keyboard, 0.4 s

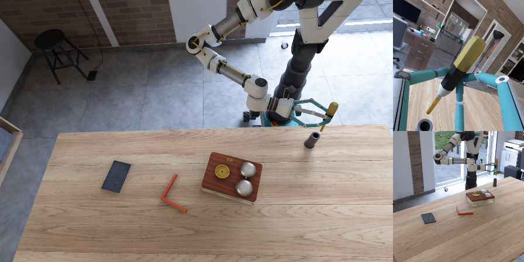R 456 805 493, 93 2 -36, -36 1 -93, 18, tips 0 -27 199, 5 8 195, -7 7 196. Base. Camera 1808, -8 86 50, 100 9 0

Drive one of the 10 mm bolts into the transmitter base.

> a3 B 2 -53 0.0
